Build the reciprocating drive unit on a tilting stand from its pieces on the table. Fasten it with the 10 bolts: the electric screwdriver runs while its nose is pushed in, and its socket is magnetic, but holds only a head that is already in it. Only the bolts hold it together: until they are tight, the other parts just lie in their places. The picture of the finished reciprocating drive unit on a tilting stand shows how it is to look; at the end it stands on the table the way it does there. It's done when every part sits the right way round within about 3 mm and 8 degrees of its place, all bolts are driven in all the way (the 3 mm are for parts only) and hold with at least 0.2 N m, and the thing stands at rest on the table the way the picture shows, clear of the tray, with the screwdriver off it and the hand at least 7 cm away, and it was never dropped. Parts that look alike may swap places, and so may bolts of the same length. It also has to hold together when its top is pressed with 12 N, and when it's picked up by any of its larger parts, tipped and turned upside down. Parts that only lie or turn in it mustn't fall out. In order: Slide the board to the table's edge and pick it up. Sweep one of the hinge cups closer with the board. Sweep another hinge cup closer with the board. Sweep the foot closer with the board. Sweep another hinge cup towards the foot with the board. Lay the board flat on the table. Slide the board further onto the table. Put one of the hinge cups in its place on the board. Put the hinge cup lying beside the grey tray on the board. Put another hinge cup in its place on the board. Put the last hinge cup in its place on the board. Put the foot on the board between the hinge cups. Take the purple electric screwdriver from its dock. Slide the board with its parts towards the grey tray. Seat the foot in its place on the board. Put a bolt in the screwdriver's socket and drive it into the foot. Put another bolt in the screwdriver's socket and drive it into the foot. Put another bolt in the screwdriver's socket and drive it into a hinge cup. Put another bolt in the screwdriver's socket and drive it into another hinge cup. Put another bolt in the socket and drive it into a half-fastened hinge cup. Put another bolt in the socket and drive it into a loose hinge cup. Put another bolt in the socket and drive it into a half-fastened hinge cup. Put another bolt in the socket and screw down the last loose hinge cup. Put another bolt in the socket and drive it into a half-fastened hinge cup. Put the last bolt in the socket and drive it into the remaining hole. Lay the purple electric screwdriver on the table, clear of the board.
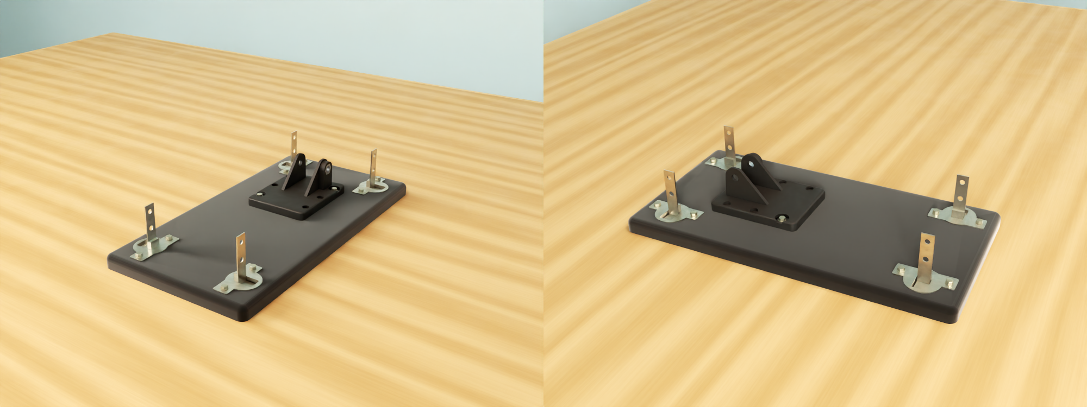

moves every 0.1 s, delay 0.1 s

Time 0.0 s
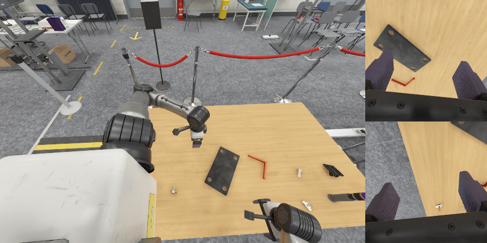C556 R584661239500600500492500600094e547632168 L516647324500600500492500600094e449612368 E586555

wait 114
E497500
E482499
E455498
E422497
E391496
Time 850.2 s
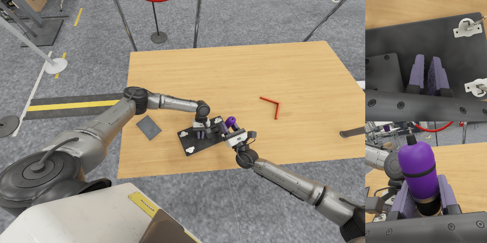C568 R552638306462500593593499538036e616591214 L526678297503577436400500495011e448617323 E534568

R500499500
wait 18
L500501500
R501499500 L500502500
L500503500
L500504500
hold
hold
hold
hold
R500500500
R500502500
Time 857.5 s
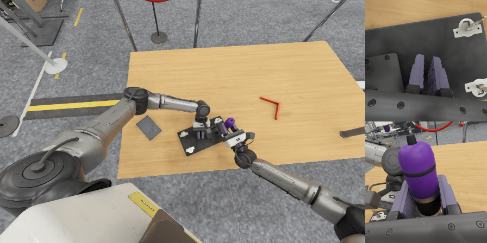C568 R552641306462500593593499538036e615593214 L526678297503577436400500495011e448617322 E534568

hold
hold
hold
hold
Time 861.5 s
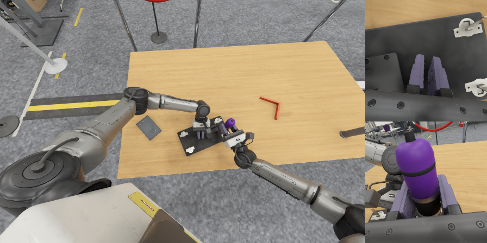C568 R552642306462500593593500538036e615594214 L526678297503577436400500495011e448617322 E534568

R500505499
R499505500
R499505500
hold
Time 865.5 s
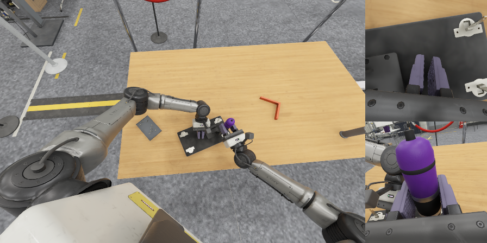C568 R552643306462499593593499538036e614602208 L526678297503577436400500495011e448617322 E534568

R500501497
R500500498
R500498498
R500497498
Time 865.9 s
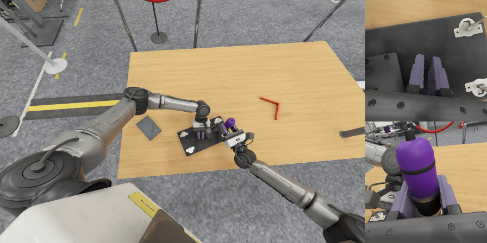C568 R552641306462499593593499538036e615601207 L526678297503577436400500495011e448617322 E534568

R500495498
R500493498
R500492499
R500491500
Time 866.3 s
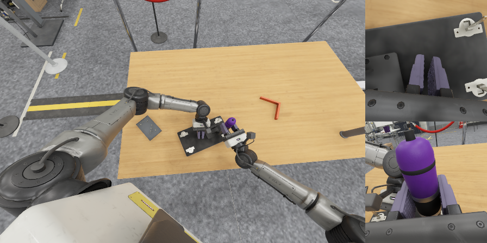C568 R552639305462500593593499538036e615600207 L526678297503577436400500495011e448617322 E534568

hold
R500497500
hold
hold
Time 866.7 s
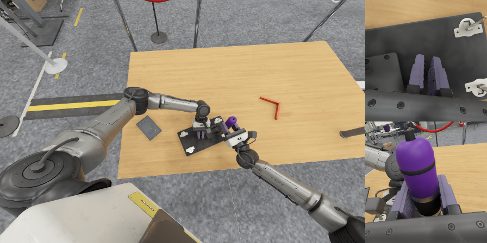C568 R552637306462500593593499538036e616599206 L526678297503577436400500495011e448617322 E534568

hold
hold
hold
hold
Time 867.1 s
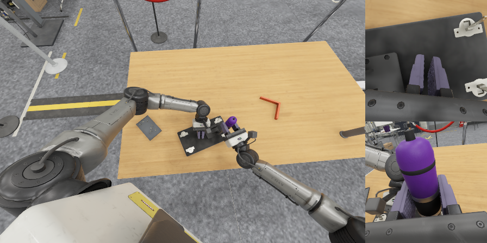C568 R552637306462500593593499538036e616599206 L526678297503577436400500495011e448617322 E534568

hold
hold
hold
hold
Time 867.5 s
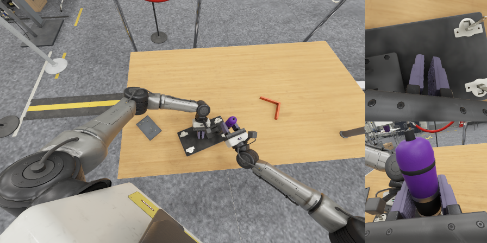C568 R552637306462500593593499538036e616599206 L526678297503577436400500495011e448617322 E534568

hold
hold
hold
hold
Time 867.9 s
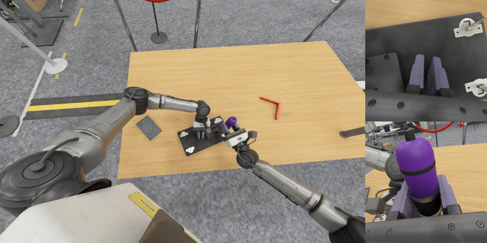C568 R552637306462500593593499538036e616599206 L526678297503577436400500495011e448617322 E534568

hold
hold
hold
hold
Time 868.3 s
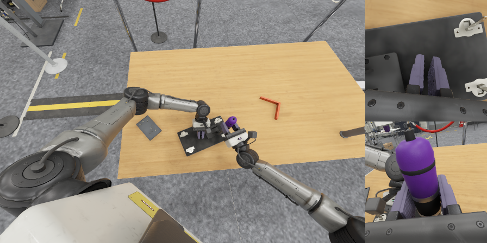C568 R552637306462500593593499538036e616599206 L526678297503577436400500495011e448617322 E534568

hold
hold
hold
hold
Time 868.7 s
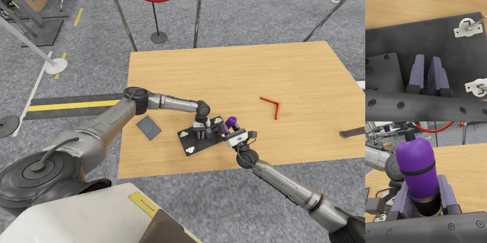C568 R552637306462500593593499538036e616599206 L526678297503577436400500495011e448617322 E534568

hold
hold
hold
hold
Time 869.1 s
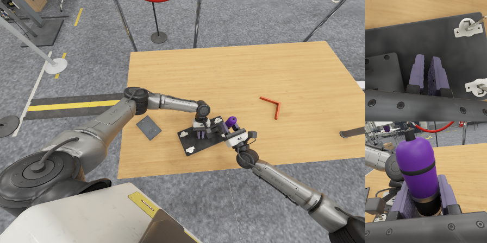C568 R552637306462500593593499538036e616599206 L526678297503577436400500495011e448617322 E534568

hold
hold
hold
hold
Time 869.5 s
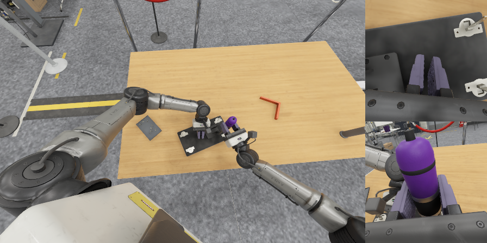C568 R552637306462500593593499538036e616599206 L526678297503577436400500495011e448617322 E534568

hold
hold
hold
hold
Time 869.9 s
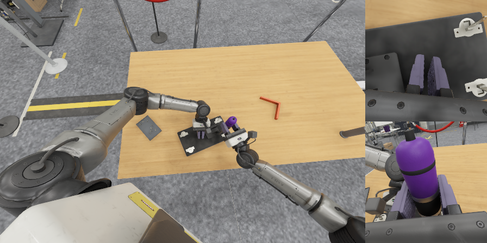C568 R552637306462500593593499538036e616599206 L526678297503577436400500495011e448617322 E534568

hold
hold
hold
hold
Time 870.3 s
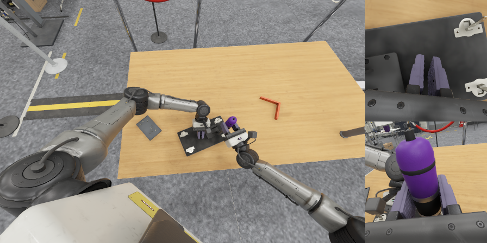C568 R552637306462500593593499538036e616599206 L526678297503577436400500495011e448617322 E534568

hold
hold
hold
hold
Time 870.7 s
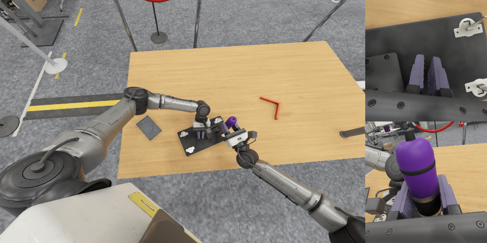C568 R552637306462500593593499538036e616599206 L526678297503577436400500495011e448617322 E534568

hold
hold
hold
hold
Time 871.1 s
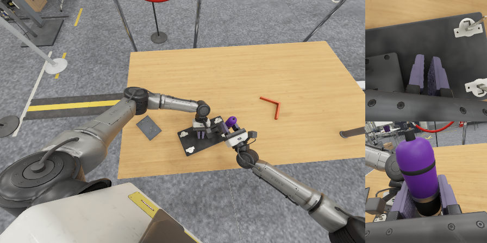C568 R552637306462500593593499538036e616599206 L526678297503577436400500495011e448617322 E534568

hold
hold
hold
hold
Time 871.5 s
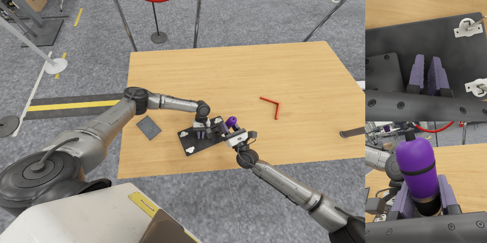C568 R552637306462500593593499538036e616599206 L526678297503577436400500495011e448617322 E534568

hold
hold
hold
hold
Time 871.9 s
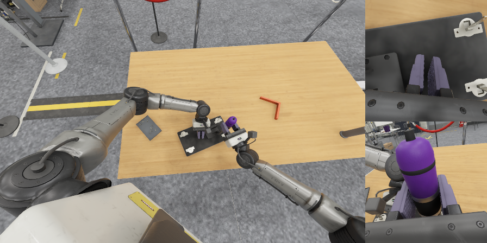C568 R552637306462500593593499538036e616599206 L526678297503577436400500495011e448617322 E534568

hold
hold
hold
hold
